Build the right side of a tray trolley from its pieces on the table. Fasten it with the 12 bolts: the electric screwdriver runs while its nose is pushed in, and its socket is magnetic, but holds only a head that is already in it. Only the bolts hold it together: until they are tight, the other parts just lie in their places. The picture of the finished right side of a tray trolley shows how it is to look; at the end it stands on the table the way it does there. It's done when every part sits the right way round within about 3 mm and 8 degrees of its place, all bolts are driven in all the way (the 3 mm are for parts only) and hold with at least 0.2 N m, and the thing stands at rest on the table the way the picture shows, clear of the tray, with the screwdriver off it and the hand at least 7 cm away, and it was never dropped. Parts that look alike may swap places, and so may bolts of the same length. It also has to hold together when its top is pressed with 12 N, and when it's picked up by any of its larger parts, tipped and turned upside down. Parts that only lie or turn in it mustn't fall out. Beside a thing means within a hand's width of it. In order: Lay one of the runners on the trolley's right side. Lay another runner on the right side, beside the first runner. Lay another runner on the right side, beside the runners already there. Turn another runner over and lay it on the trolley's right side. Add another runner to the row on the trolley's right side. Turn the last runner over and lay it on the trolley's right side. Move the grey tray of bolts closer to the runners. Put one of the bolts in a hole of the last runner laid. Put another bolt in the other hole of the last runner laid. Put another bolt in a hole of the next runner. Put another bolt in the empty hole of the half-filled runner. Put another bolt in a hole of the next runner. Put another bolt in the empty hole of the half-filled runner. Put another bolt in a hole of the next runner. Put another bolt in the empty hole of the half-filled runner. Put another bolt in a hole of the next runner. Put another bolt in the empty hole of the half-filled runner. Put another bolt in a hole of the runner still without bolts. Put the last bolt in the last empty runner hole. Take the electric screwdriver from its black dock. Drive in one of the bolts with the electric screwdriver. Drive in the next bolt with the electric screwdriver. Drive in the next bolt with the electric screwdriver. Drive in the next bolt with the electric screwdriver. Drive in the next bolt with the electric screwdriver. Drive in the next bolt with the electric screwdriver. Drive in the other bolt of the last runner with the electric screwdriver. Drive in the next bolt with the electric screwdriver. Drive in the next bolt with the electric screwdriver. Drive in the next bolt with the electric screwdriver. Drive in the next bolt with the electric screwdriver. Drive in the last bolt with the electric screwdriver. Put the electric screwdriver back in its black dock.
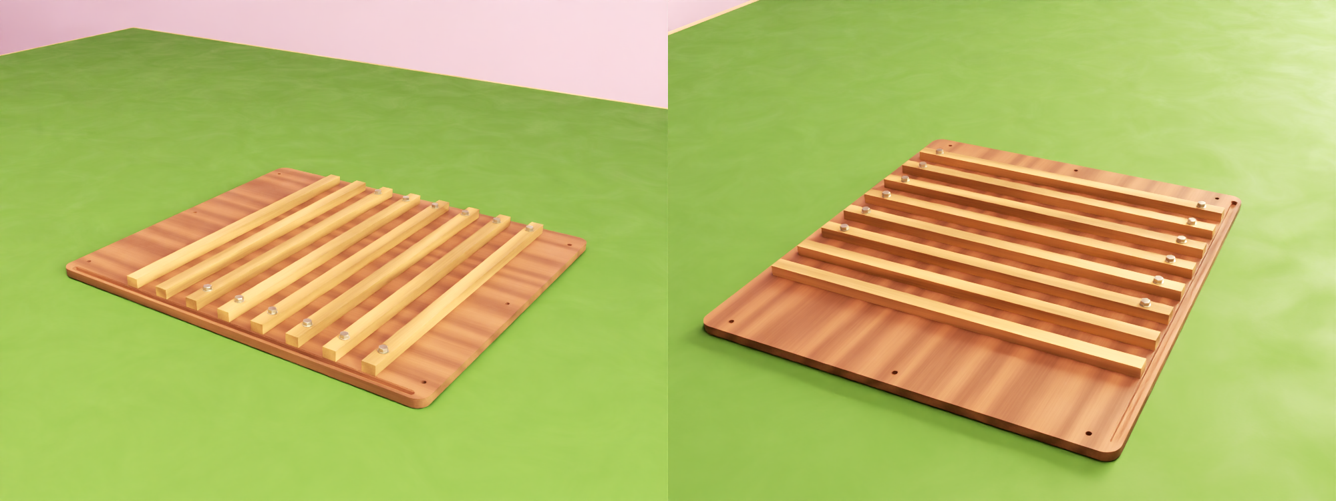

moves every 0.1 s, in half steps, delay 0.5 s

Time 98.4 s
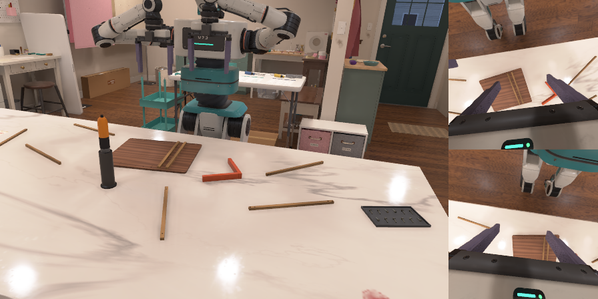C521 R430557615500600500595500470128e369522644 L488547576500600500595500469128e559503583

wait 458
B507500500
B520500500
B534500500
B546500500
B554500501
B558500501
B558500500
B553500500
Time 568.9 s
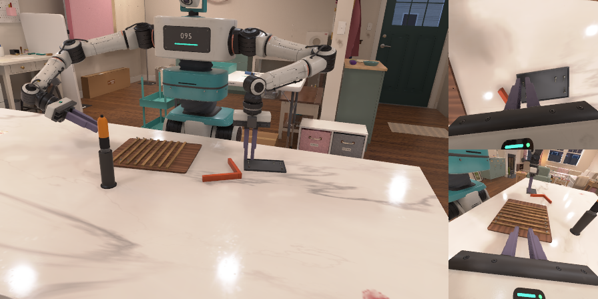C521 R389599551590544494493500400025e343538622 L527618536500600502600500493012e592530567

L502502499
L504502499
L506502498
L508502498
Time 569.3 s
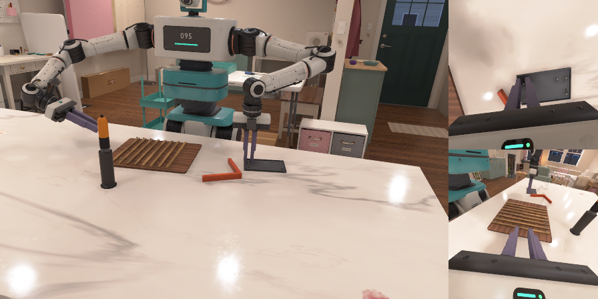C521 R389599551590544494493500400025e343538622 L527620536500600502600500493012e592531567

L508502499
L508502499
L508502499
L506492500
L502472499
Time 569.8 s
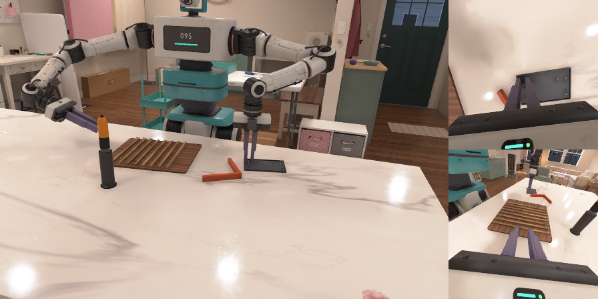C521 R389599551590544494493500400025e343538622 L528620536499600502600501493013e592530567

L498460488
L497462470
L496474455
L498488448
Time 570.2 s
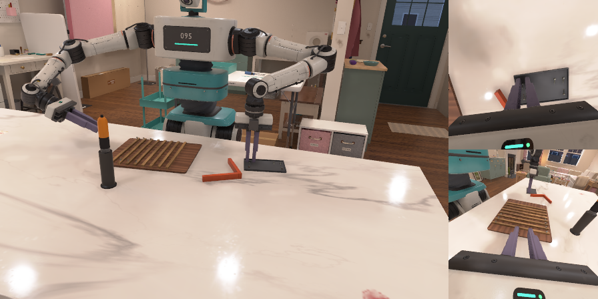C521 R389599551590544494493500400025e343538622 L530619536500600502600500493012e593530568

L497496459
L498500480
hold
hold
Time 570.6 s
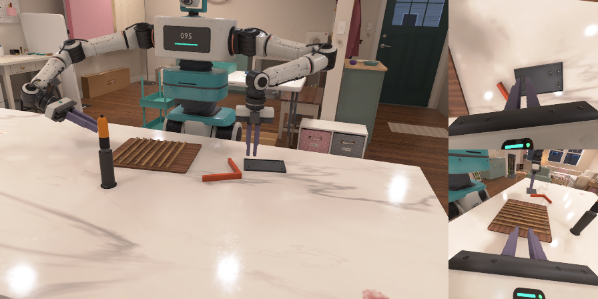C521 R389599551590544494493500400025e343538622 L529612531500600502600500493012e593529568

hold
hold
hold
hold
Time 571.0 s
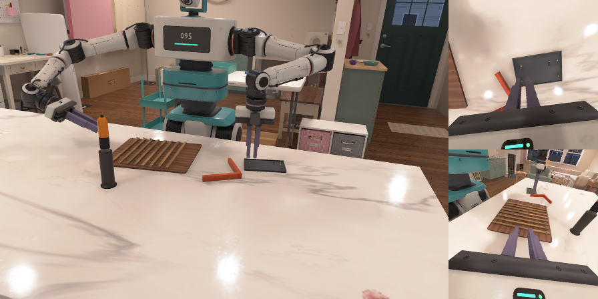C521 R389599551590544494493500400025e343538622 L529611524500600502600500493012e590530564

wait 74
L501500516498514501500
L502504539494534500500
L503516549494542500500
L503532543494540502500
L503534529496526501500
L500524515498510501500
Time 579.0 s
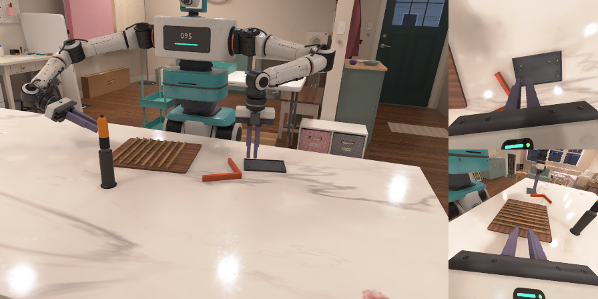C521 R389599551590544494493500400025e343538622 L529611525500600502600500491012e590530564

L499516503
L500512500
L500510500
L500510500
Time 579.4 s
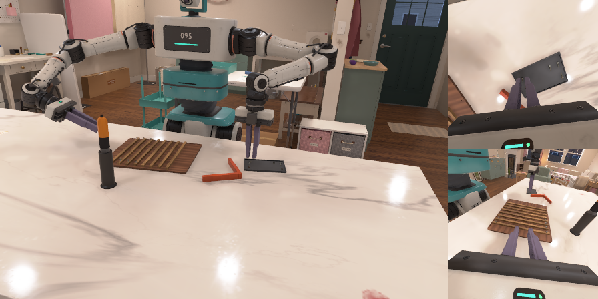C521 R389599551590544494493500400025e343538622 L530616534499600497593500463012e594529569

L500508500
hold
hold
hold
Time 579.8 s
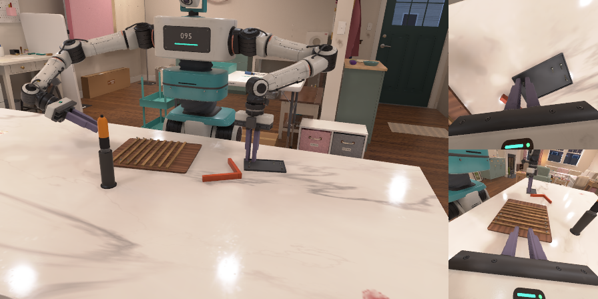C521 R389599551590544494493500400025e343538622 L529620535499600497592500462012e594530570

hold
hold
hold
hold
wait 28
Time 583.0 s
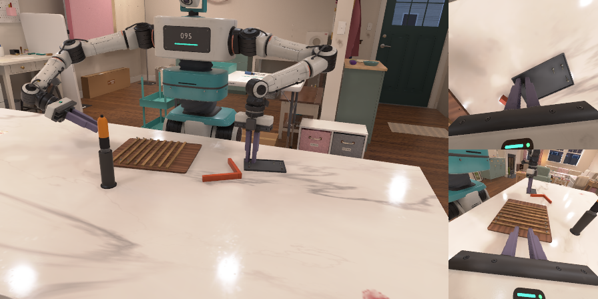C521 R389599551590544494493500400025e343538622 L529620535499600497592500462012e594530570

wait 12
L500502500500500500488
hold
hold
hold
L498490501502500499500
L494466502503498501500
L473454513510490505500
L439464532526476509500e476500464
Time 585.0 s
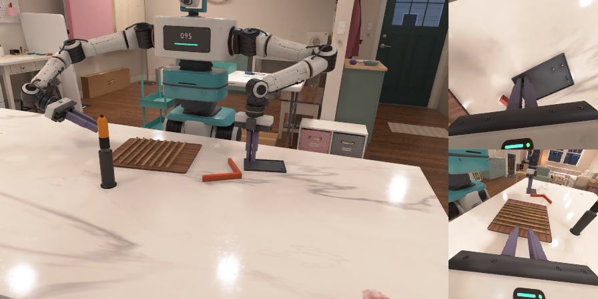C521 R389599551590544494493500400025e343538622 L529620535499600497592500462006e594530570

L411480545538466513500
L400488549542462514500
L397492554543462516500
L397492552541460516500
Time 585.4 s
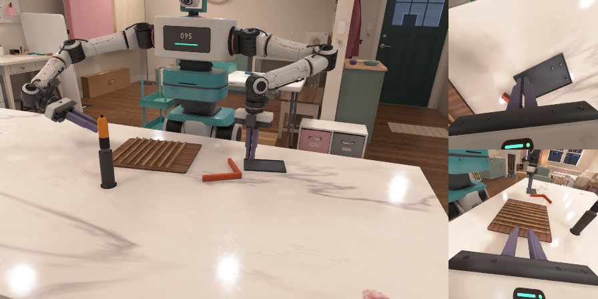C521 R389599551590544494493500400025e343538622 L528616535498600498593501463006e594529570

L398490549541460516500
L397486545542460518500e470524478
L396486544542460518500
L396488542541460516500
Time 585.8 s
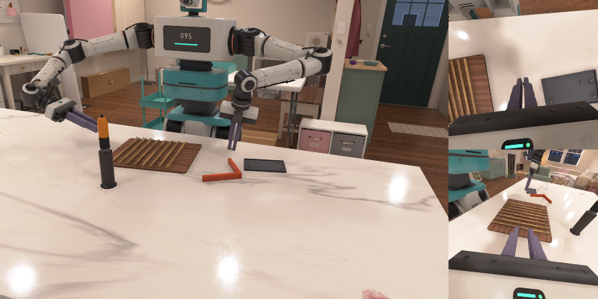C521 R389599551590544494493500400025e343538622 L509611545486596524598517491006e587532560

L394490544541460516500
L396490544541460516500
L400488542541460516500
L401486540541460516500
